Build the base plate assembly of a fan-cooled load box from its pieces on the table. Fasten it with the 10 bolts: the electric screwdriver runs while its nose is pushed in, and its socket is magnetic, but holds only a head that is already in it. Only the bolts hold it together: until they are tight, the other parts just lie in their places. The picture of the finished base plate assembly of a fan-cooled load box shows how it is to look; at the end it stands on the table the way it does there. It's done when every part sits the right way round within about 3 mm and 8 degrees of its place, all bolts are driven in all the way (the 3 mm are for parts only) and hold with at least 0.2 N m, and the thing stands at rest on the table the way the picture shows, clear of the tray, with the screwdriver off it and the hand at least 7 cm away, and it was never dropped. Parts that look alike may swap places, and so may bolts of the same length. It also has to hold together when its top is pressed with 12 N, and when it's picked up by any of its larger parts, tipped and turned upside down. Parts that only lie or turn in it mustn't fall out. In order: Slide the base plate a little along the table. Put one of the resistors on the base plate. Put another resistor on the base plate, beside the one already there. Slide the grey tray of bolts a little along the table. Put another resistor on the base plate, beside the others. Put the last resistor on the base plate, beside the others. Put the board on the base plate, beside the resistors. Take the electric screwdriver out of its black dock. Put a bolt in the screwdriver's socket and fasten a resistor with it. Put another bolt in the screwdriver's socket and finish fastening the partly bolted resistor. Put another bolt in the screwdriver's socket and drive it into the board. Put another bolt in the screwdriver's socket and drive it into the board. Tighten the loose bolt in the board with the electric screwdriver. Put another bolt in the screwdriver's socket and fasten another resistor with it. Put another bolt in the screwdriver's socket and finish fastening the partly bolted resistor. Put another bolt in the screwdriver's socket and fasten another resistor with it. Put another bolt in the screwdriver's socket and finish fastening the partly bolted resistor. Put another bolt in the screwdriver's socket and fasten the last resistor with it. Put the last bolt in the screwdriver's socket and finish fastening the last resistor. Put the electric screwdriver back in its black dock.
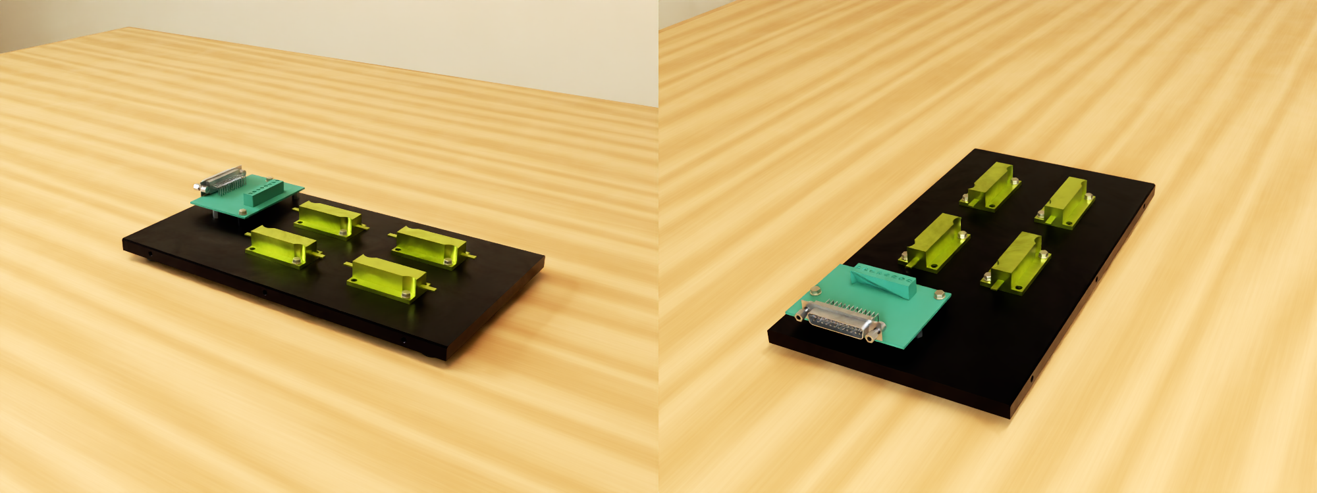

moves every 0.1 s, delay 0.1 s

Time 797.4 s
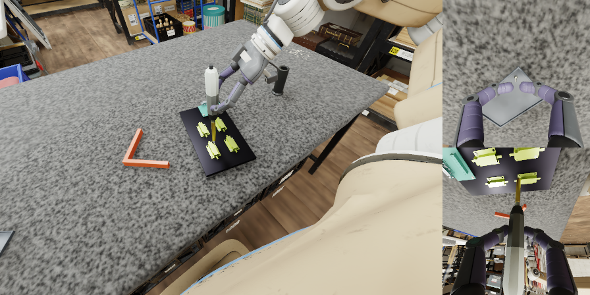C552 R496571339436576489521503402020t500482646i500518645e594526334 L360611272499600502559499580008t500513630i500488631e381521224 E463552

hold
hold
hold
hold
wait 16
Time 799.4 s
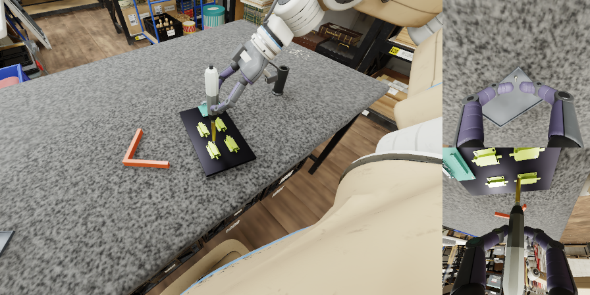C552 R496571339436576489521503402020t500482646i500518645e594526334 L360611272499600502559499580008t500513630i500488631e381521224 E463552

hold
hold
hold
hold
hold
hold
hold
hold
hold
Ri500455470
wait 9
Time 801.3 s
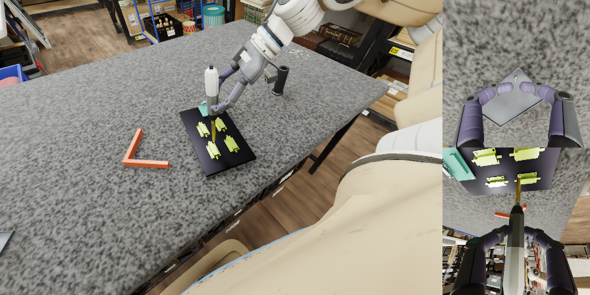C552 R496571339436576489521503402020t500482646i500518645e594526334 L360611272499600502559499580008t500513630i500488631e381521224 E463552

hold
hold
hold
hold
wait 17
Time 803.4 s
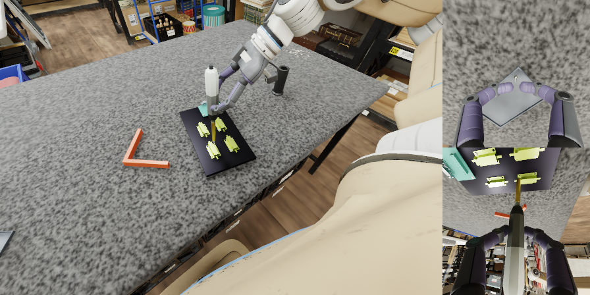C552 R496571339436576489521503402020t500482646i500518645e594526334 L360611272499600502559499580008t500513630i500488631e381521224 E463552

hold
hold
hold
hold
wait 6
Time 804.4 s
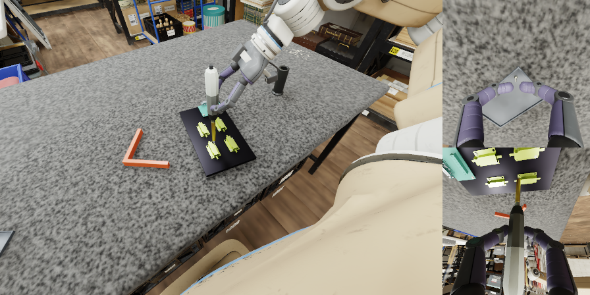C552 R496571339436576489521503402020t500482646i500518645e594526334 L360611272499600502559499580008t500513630i500488631e381521224 E463552

R501498498
R501499497
hold
hold
R500499498
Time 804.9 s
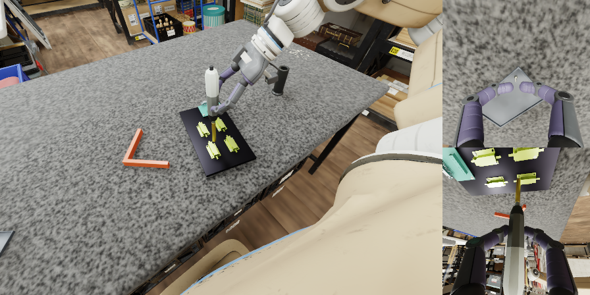C552 R496571339436576489521503402020t500482646i500518645e594526334 L360611272499600502559499580008t500513630i500488631e381521224 E463552

R500501498
R500502498
R500501498
R500501498
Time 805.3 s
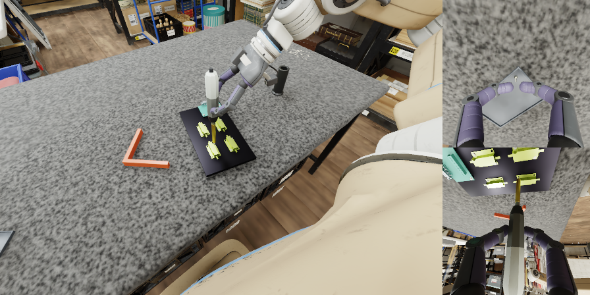C552 R496573339436576489521503402020t500482646i500518645e594526334 L360611272499600502559499580008t500513630i500488631e381521224 E463552

R500501499
R500501499
R500500499
R501500499
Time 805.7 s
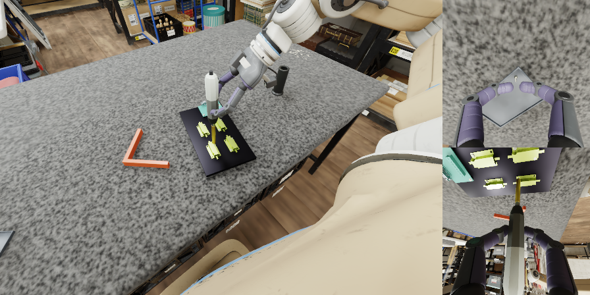C552 R496574339436576488521503402020t500482646i500518645e594527334 L360611272499600502559499580008t500513630i500488631e381521224 E463552

R501500499
R501501499
R500501499
R500500499
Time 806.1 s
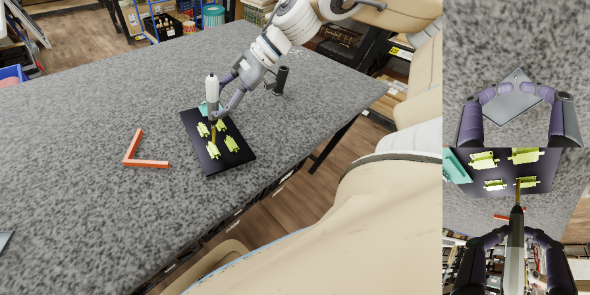C552 R496575339436576489521503402020t500482646i500518645e594527334 L360611272499600502559499580008t500513630i500488631e381521224 E463552

hold
R500498499
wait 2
R501498498
hold
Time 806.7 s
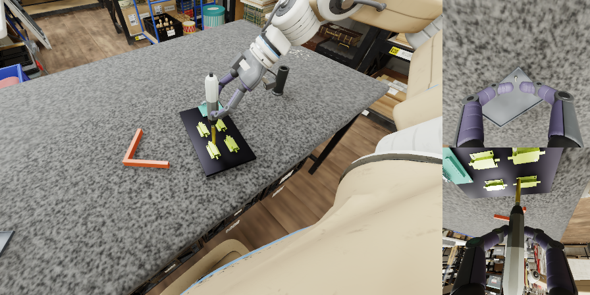C552 R496575339436576488521503402020t500482646i500518645e594527334 L360611272499600502559499580008t500513630i500488631e381521224 E463552

hold
hold
hold
R500498499
hold
hold
hold
hold
hold
hold
hold
hold
hold
hold
hold
hold
hold
hold
hold
Rt500534481
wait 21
R500499498
R500501498
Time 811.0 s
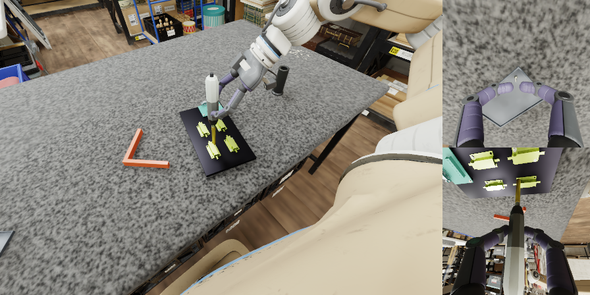C552 R496575339436576489521503402020t500482646i500518645e594527334 L360611272499600502559499580008t500513630i500488631e381521224 E463552

R501502499
R501503499
hold
hold
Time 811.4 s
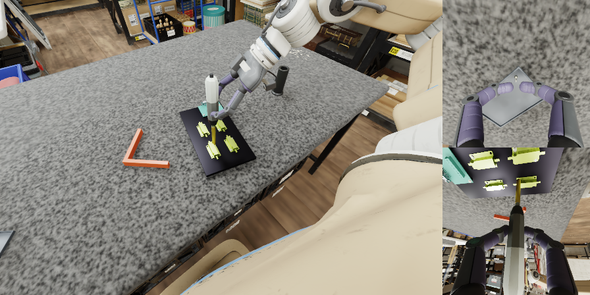C552 R496575339435575489521503402020t500482646i500518645e594528334 L360611272499600502559499580008t500513630i500488631e381521224 E463552

R501503499
hold
hold
R501503498
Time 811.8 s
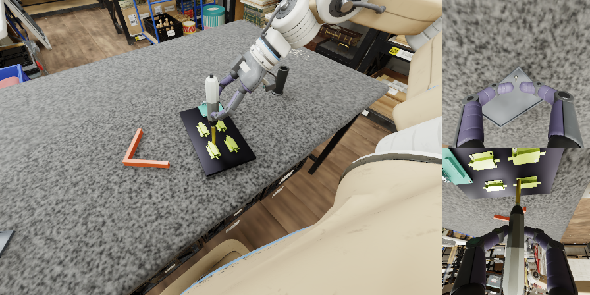C552 R496576339435575489521503402020t500482646i500518645e595528334 L360611272499600502559499580008t500513630i500488631e381521224 E463552

hold
hold
hold
R500503499
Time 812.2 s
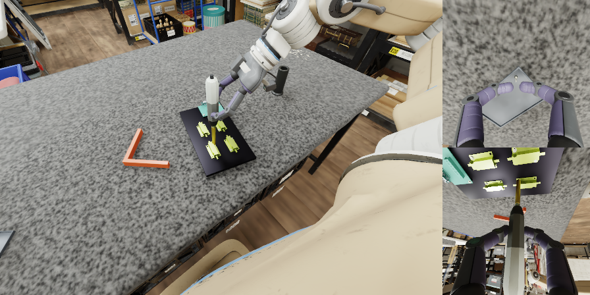C552 R496576339435575489521503402020t500482646i500518645e595528334 L360611272499600502559499580008t500513630i500488631e381521224 E463552

hold
hold
hold
R501503498
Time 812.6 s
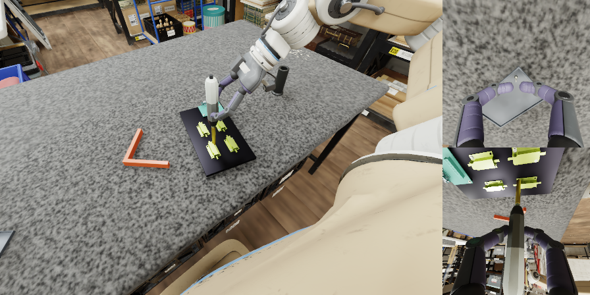C552 R496576339435575489521503402020t500482646i500518645e594528334 L360611272499600502559499580008t500513630i500488631e381521224 E463552

Ri500455471
hold
R501503499
hold
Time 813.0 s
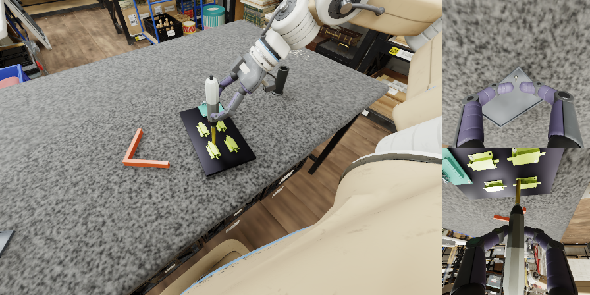C552 R496576339435575489521503402020t500482646i500518645e595528334 L360611272499600502559499580008t500513630i500488631e381521224 E463552

hold
hold
hold
hold
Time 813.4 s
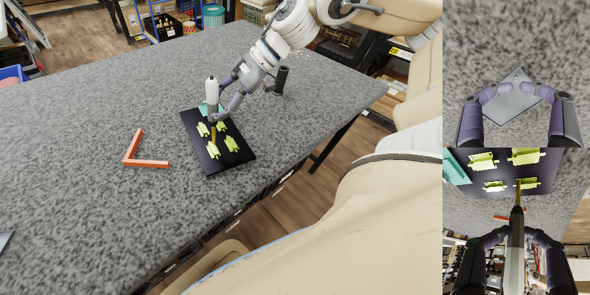C552 R496577339435575489521503402020t500482646i500518645e595528334 L360611272499600502559499580008t500513630i500488631e381521224 E463552

R500503498
hold
R501503499
hold
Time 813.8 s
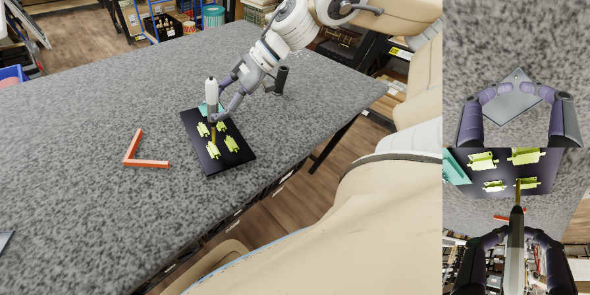C552 R496577339435575489521503402020t500482646i500518645e594528334 L360611272499600502559499580008t500513630i500488631e381521224 E463552

R501503499
hold
hold
hold
